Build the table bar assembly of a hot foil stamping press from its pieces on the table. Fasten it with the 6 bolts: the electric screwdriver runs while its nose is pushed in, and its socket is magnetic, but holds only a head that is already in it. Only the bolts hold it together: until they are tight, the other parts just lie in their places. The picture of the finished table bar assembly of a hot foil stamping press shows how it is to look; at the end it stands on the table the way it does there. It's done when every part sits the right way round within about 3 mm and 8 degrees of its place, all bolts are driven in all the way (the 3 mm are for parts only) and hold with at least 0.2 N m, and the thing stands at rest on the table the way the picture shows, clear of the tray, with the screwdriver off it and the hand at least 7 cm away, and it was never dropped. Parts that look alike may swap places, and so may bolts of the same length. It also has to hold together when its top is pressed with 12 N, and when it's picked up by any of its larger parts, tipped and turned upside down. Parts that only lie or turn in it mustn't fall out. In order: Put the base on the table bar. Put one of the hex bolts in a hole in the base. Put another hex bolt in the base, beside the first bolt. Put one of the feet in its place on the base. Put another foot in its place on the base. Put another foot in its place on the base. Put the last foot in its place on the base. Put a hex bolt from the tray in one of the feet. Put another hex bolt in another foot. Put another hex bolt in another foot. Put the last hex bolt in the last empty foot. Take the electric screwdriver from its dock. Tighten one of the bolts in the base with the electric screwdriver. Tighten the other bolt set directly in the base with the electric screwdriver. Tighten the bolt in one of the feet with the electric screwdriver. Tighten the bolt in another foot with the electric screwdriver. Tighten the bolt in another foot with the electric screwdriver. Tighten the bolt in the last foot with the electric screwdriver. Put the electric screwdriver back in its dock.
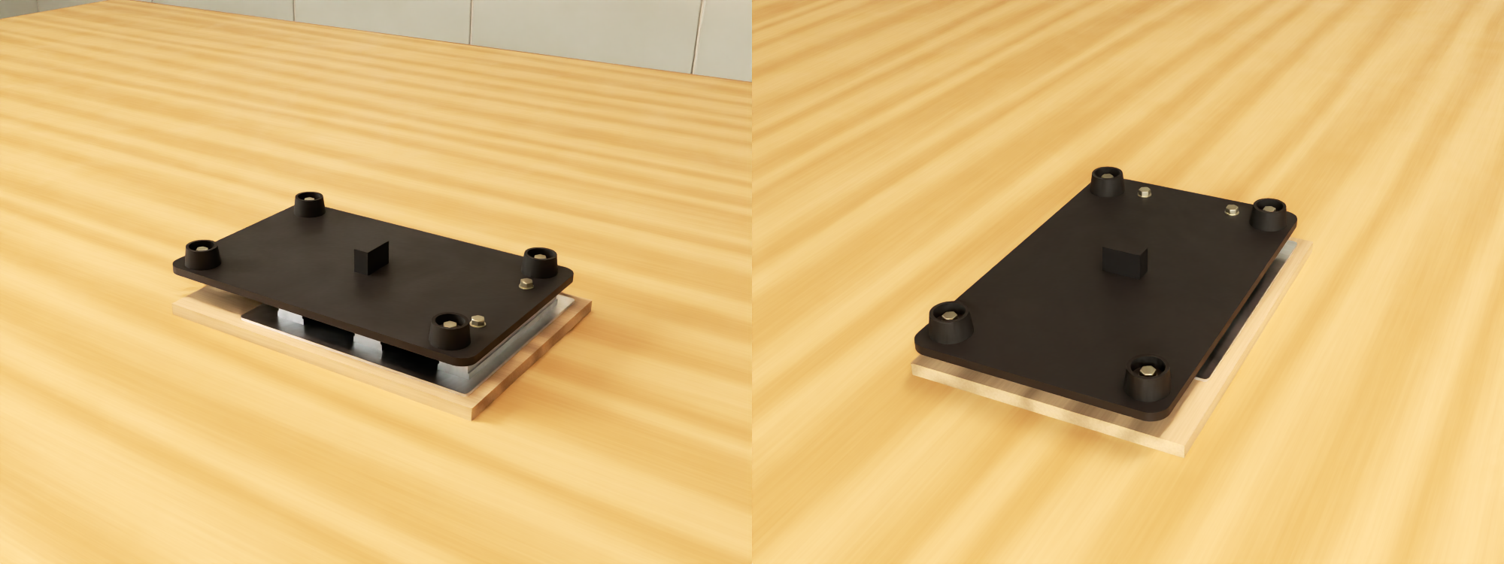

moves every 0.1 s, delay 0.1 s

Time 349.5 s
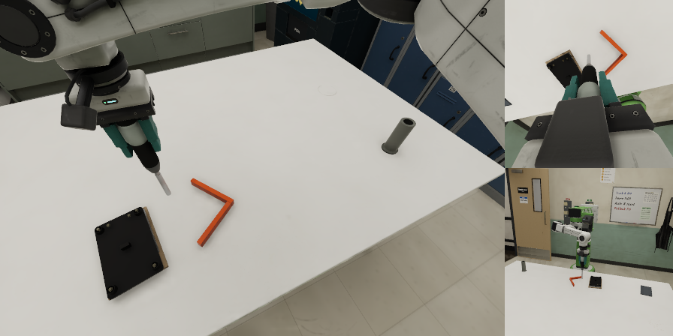C552 R451575317500600500595500530038e537508313 E475552

R458504487
R467504490e468506488
R477503492
R489501496
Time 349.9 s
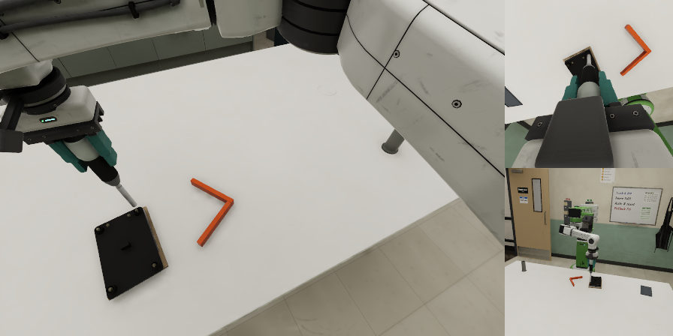C552 R433578312500600500595500530038e519512308 E475552

R497500499
hold
hold
hold
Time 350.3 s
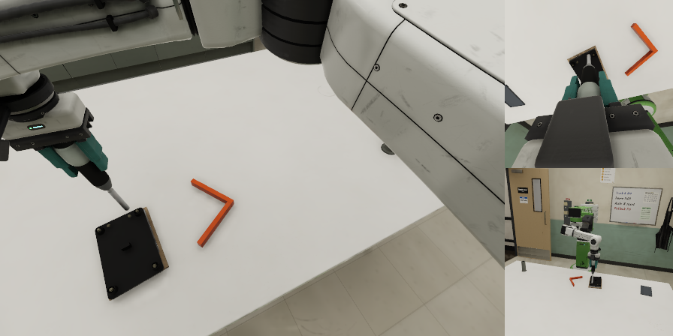C552 R430579311500600500595500530038e516513307 E475552

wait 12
R500500499
R500502498
R499503497
R499503497
